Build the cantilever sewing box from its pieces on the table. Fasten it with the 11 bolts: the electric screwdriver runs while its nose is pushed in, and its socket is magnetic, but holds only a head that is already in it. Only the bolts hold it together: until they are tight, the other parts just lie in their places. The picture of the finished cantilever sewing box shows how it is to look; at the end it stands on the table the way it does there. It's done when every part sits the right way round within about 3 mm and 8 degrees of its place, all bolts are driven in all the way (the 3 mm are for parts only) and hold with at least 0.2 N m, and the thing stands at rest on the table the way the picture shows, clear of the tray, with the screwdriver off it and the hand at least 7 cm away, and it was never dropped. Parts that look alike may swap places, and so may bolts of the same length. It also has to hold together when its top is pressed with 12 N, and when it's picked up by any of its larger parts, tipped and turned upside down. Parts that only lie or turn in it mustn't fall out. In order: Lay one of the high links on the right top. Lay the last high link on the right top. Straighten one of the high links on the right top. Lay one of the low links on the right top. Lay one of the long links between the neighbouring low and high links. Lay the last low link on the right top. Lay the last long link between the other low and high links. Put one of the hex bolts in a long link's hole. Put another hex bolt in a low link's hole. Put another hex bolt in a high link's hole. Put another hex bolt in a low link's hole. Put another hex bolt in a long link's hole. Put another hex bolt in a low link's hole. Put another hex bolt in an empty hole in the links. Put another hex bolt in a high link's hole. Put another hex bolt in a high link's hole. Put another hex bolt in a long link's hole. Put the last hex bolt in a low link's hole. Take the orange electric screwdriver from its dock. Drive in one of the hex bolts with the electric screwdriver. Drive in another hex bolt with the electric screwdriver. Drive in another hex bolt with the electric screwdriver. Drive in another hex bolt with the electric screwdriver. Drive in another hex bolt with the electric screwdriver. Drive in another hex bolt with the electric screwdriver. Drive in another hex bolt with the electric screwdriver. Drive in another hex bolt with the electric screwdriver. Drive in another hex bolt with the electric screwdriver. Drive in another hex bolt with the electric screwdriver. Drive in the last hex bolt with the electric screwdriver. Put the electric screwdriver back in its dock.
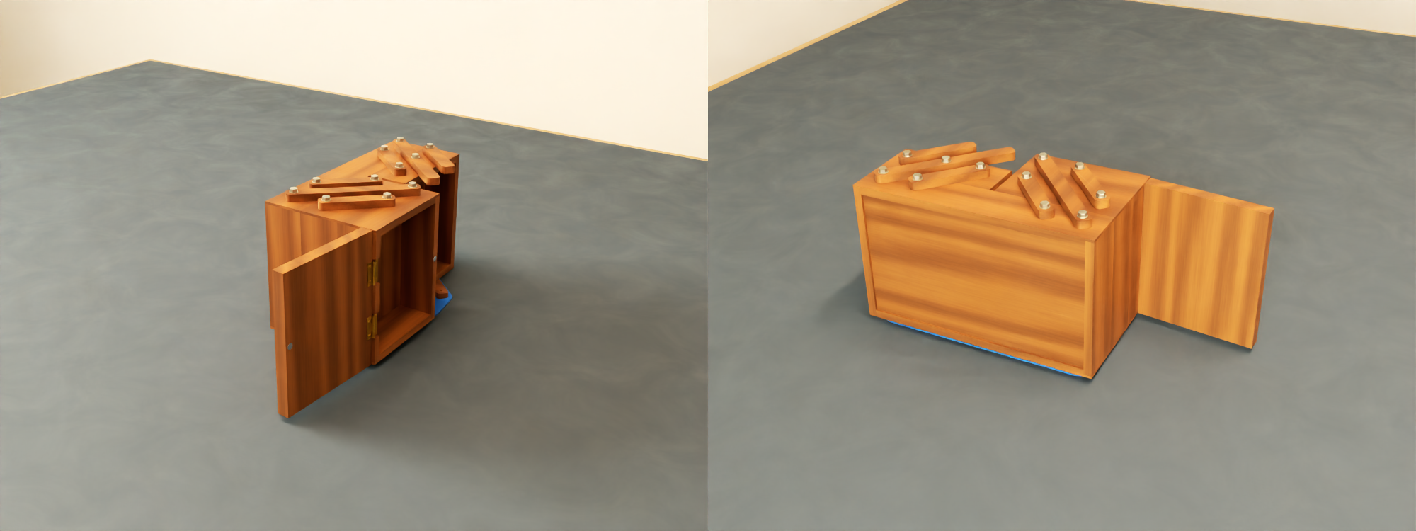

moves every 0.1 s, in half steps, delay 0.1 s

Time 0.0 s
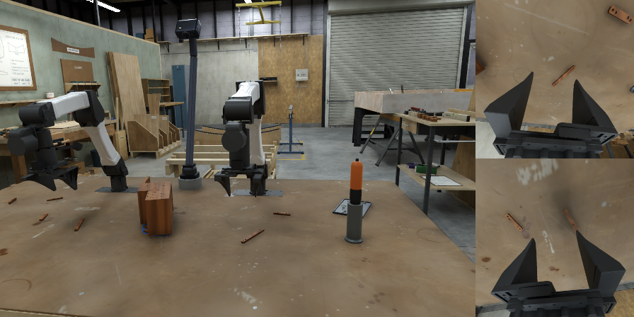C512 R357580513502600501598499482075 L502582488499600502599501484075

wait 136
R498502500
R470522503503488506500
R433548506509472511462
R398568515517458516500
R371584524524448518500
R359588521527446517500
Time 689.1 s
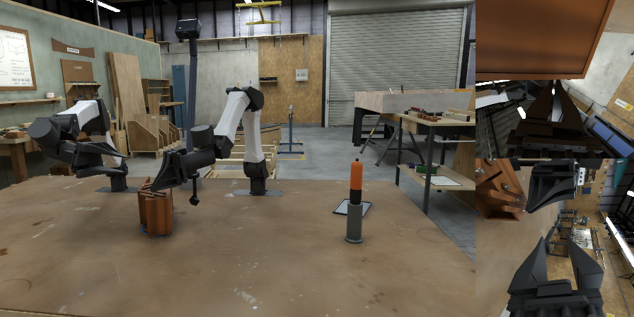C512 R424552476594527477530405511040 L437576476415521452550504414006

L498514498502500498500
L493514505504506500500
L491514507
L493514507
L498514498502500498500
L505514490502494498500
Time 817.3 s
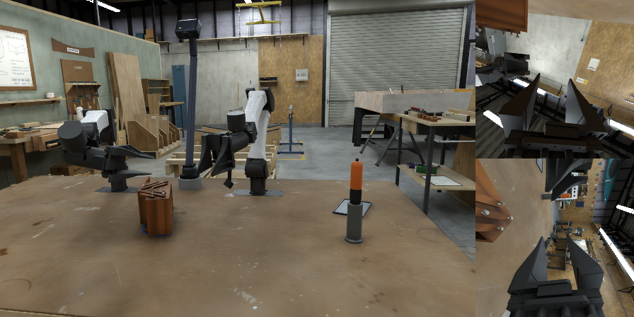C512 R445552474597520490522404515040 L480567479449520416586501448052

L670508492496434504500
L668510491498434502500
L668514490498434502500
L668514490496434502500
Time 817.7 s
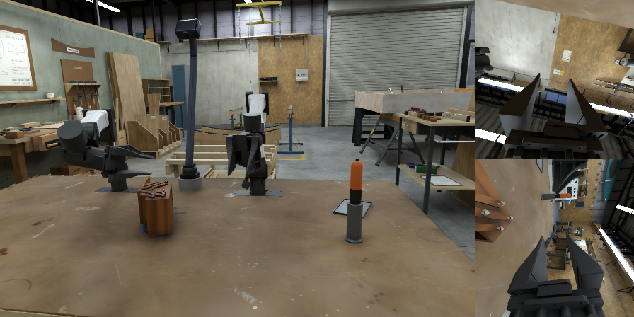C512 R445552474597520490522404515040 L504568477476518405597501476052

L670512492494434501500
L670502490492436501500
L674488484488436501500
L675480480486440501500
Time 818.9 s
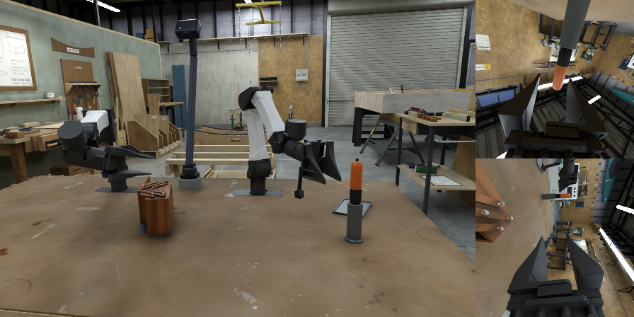C512 R445552474597520490522404515040 L569573469546517413588500547052

L534484463490496501500
L519482468490500501500
L513484473
L510484479
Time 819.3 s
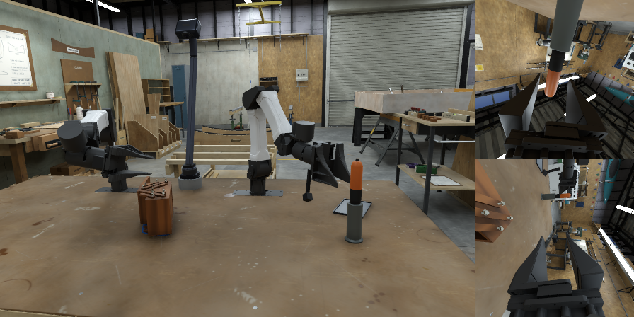C512 R445552474597520490522404515040 L572573466547516413588500548052

hold
hold
hold
hold
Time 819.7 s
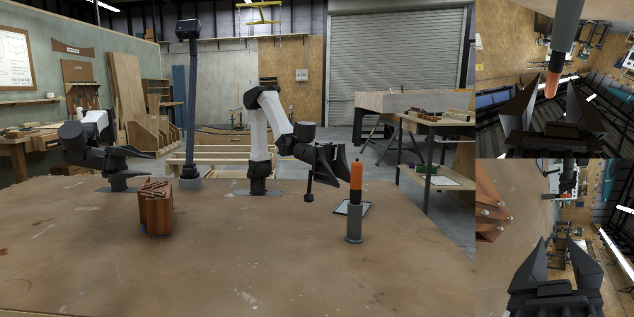C512 R445552474597520490522404515040 L572573465547516413588501548052

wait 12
L507486487
L510488479494500499500
L515490471496500498500
L524492460496502496500
L529492452
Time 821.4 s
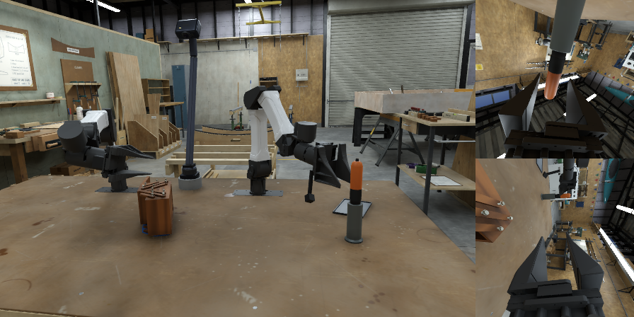C512 R445552474597520490522404515040 L573574464547516413588500548052

L531498453498502496500
L528502456500502496500
L525502464
L521498470
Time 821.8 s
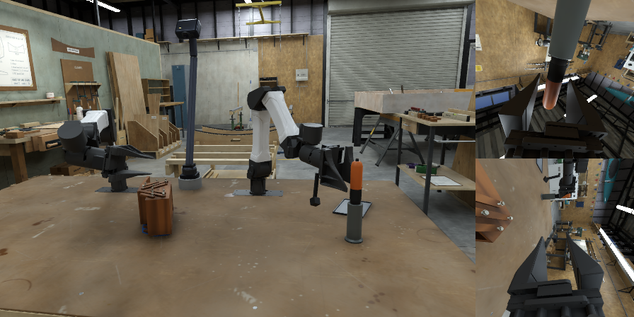C512 R445552474597520490522404515040 L576575458547517413588500548052

L518496476500502496500
L516494481
hold
hold
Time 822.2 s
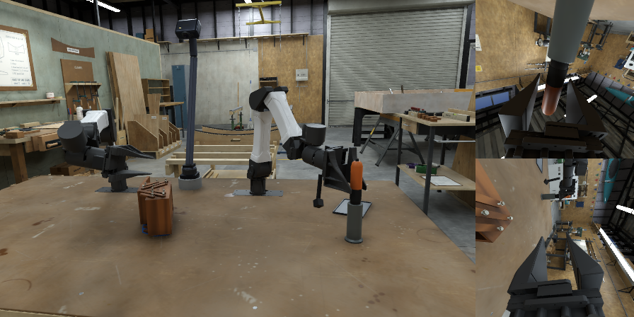C512 R445552474597520490522404515040 L577574456547516413588500548052

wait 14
L505498494500500498500
L500496496498500500460
L500496496498500500460
L500496496498500500460
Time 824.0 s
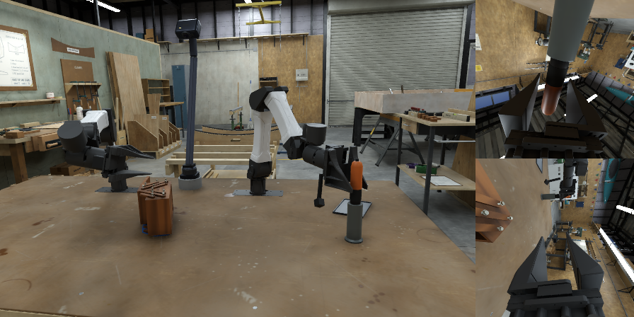C512 R445552474597520490522404515040 L578574456547516413588500548032

L502496498498500500470
L502496498
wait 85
R500514498502500502500 L502488496
R474534496502516520500 L505448492490500495500
R442562497502534544500 L507408489485500493500
R408594514510546569500 L505390492488500495500
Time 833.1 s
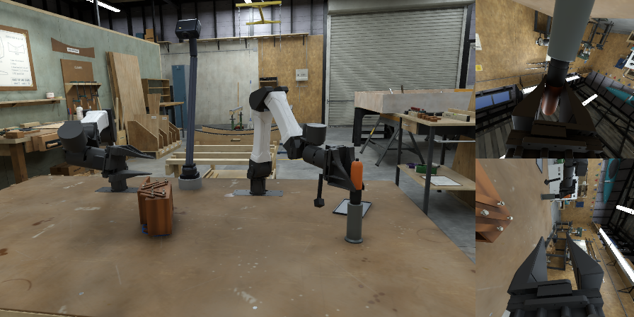C512 R444553474597521489523404515040 L577574456547515413588500548029

R380608535518548588500 L502372496492500497500
R366600536517540596500 L498334498490500495500
R366596532517526598500 L496298498
R385588531515512596500 L492272497479500490500
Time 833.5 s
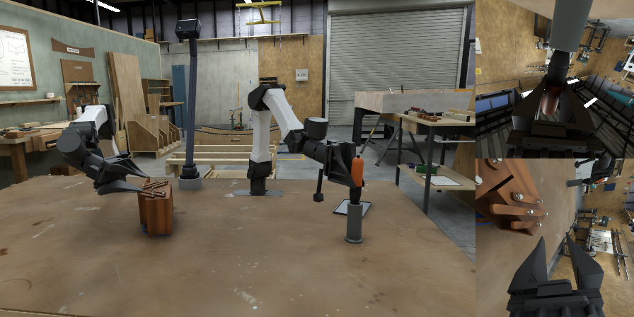C512 R431569477579556474557418498040 L577565456546520414588500547029

R407578529516500590500 L486262499475500488500
R426566517511494575500 L470282503473504489500
R437570508512494561500 L447316509475508492500
R443572507516496546500 L408368516482516496500
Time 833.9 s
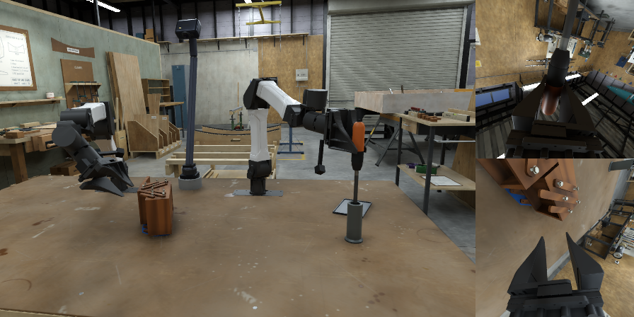C512 R421572477558576472578438496040 L576542455546513412588500547029

R447564505515500532500 L372414520488524501500
R458546502 L341436523490532501500
R468530503 L323444526488540501500
R478520500 L320456531488542503500
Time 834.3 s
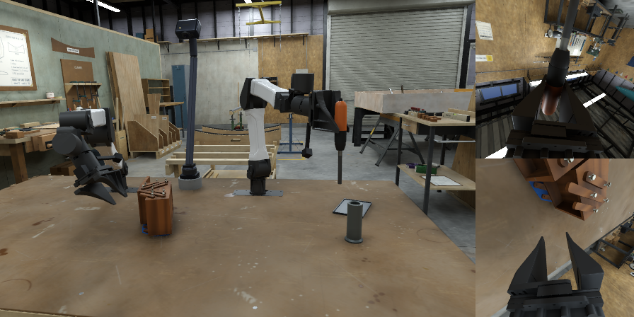C512 R416579477548585477586450493040 L559534457535512407593501536029

L326462534490542503500
L330464532490544503500
L330464532488544503500
L330462532486546505500
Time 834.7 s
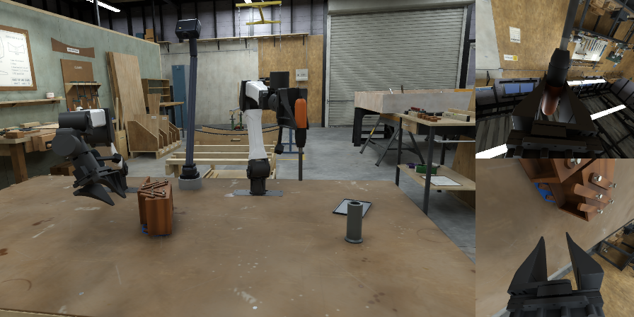C512 R415579478547585477587451493040 L531533461513513402599502513029

L330456534486548505500
L332436533481548506500
L332418531477548508500
L331416524475548508500
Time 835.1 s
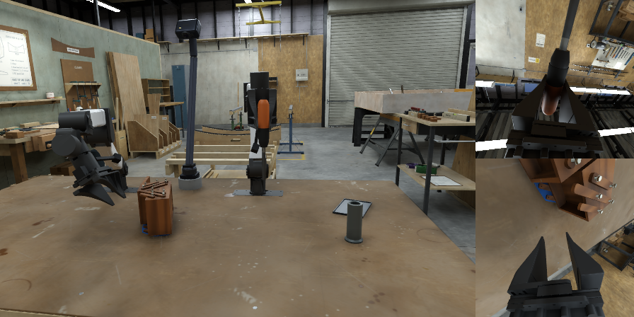C512 R415579478547585477587451493040 L507532465490512401599503490029

L328418516475548510500
L328420516475546512500
L328418514475546512500
L326414514475544514500
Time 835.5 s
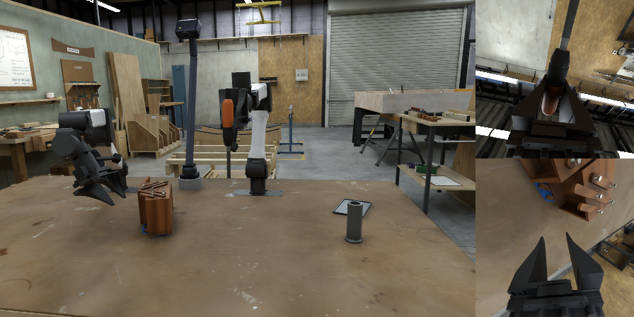C512 R415579478547585477587451493040 L486532468469512406595503470029

L328410514472542516500
L334406515472540519500
L340408515472538521500
L356416511474532522500
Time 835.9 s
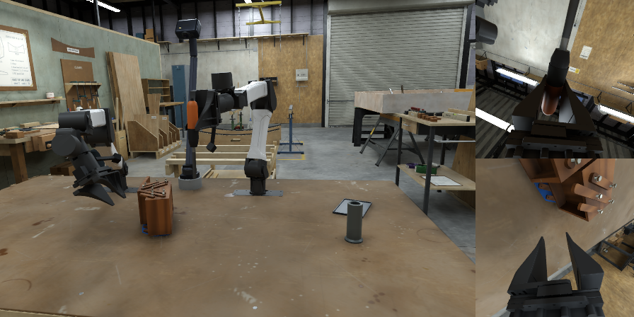C512 R415579478547585477587451493040 L460532473448512416585504448029

L373432508476528520500
L403460505479522514500
L434486502481516510500
L458490498481510508500
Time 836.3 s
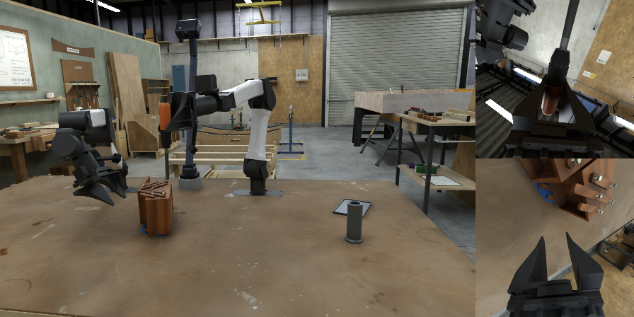C512 R415579478547585477587451493040 L446534475438512422579504438029

L474490498483506508500
L482492496483504506500
L484486497486504505500
L486476495484504504500
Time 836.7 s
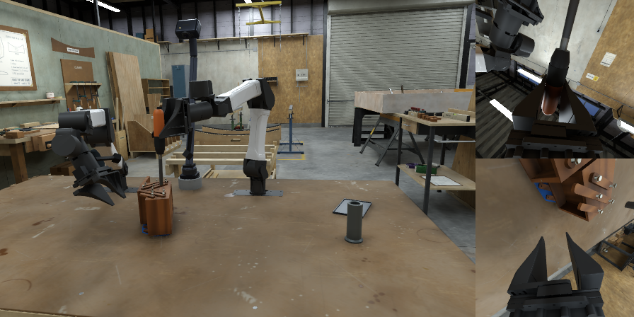C512 R415579478547585477587451493040 L443539475437513424577504437029

L487468493
L487464493481504506500
hold
hold
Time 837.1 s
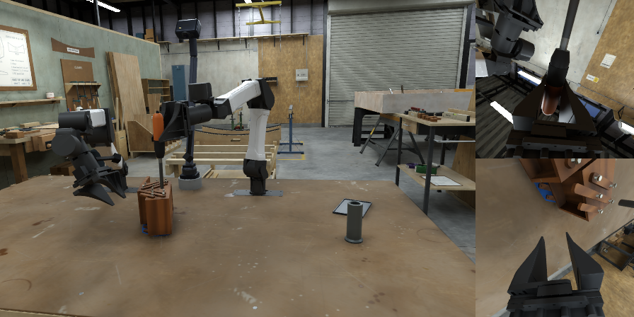C512 R415579478547585477587451493040 L443540475437513424577503436029

hold
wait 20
L491466493486502505500
L497474490488500501500
L499482490490498499500
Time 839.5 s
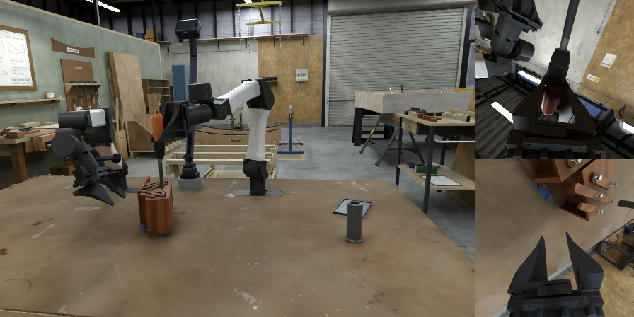C512 R415579477547585477587451493040 L443540475437514424577502436029

L497488490494500499500
L493490491496500504500
L487488493497502508500
L484488497499502510500
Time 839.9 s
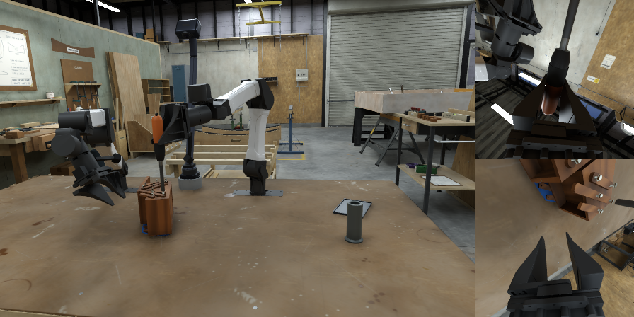C512 R415579477547585477587451493040 L443542474437516424577502436029

L484488499501504510500
L490488495497502506500
L499488488492498499500
L503488484488498495500
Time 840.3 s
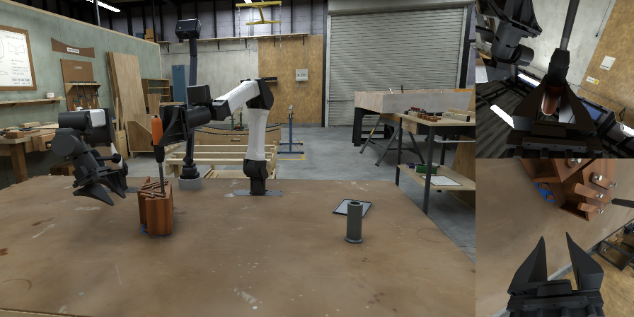C512 R415579477547585477587451493040 L443543474437516424577502436029

hold
L497488490492500499500
L486490497499502508500
L484490501503504512500
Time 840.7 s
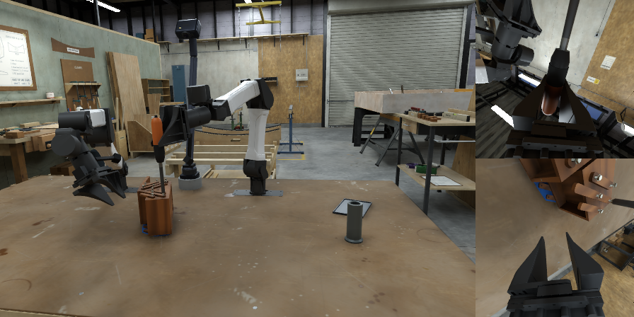C512 R415579477547585477587451493040 L443543474437516424577501436029

L484490501
L490490495499502508500
L499490488492498499500
L501490484488498495500
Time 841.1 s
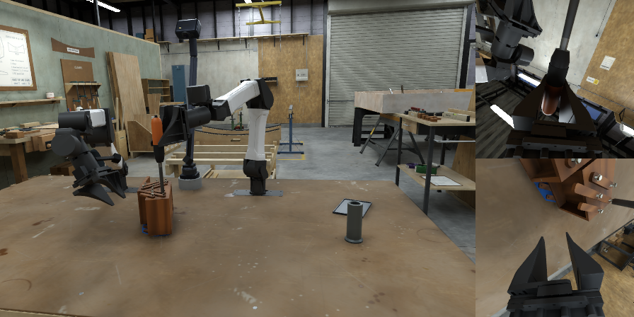C512 R415579477547585477587451493040 L443543474437516424577502436029

hold
L495490489494500499500
L486490497501502508500
L484486501503504512500
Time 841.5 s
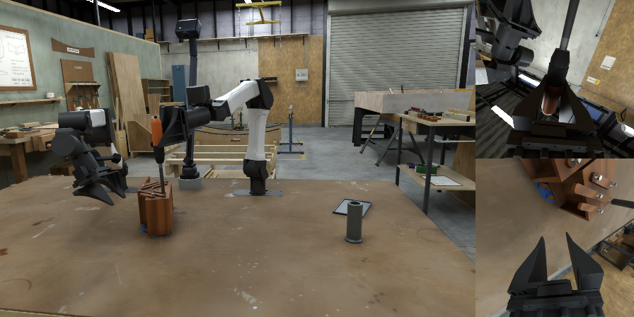C512 R415579477547585477587451493040 L443544474437517424577501436029

L484486501
L488488495499502508500
L497488490492498499500
L501488486490496495500
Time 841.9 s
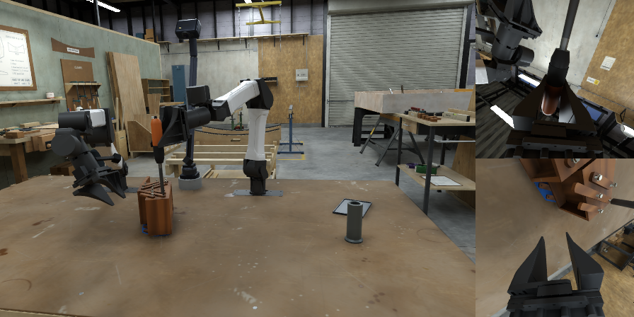C512 R415579477547585477587451493040 L442544474437517424577502436029

hold
L495488489494498501500
L486488495499502508500
L484488499501504510500
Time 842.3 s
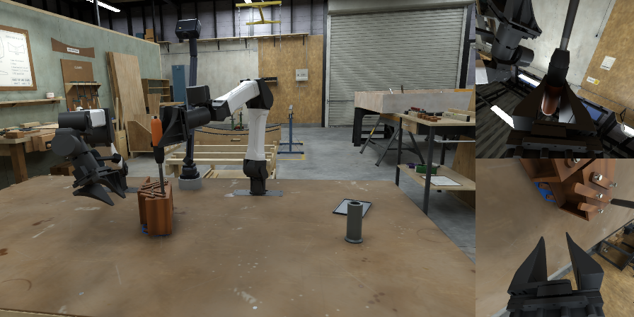C512 R415579477547585477587451493040 L442544474437517424577502436029

L486488497
hold
hold
L486488497499502508500
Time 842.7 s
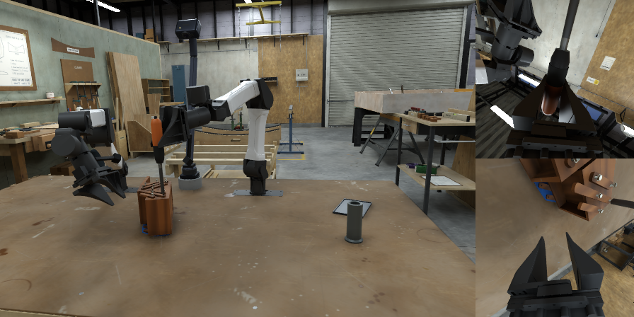C512 R415579477547585477587451493040 L442544474437517424577502436029

hold
hold
hold
hold
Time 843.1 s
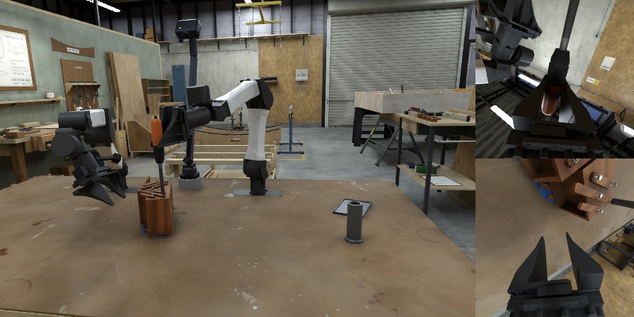C512 R415579477547585477587451493040 L442544474437517424577502436029

hold
hold
hold
hold
